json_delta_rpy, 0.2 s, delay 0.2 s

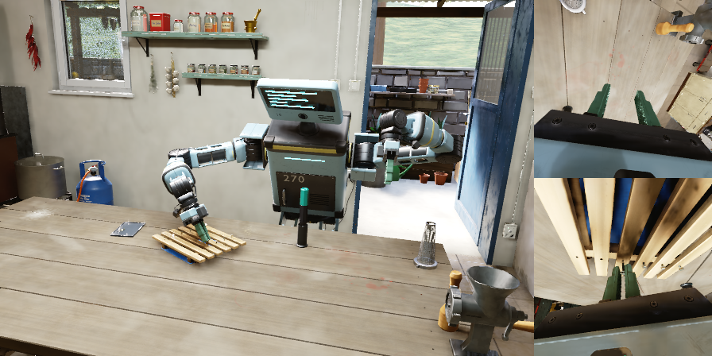R 543 -299 67, 14 51 -85, -99 12 -9, 8. L 457 330 328, 42 0 -91, 91 0 42, 44. Base. Camera 1877 245 691, -94 -22 -26, -24 97 3

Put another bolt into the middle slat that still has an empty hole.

{"right": {"position": {"x": -0.2, "y": -0.7, "z": -0.7}, "grip": 0.00}}
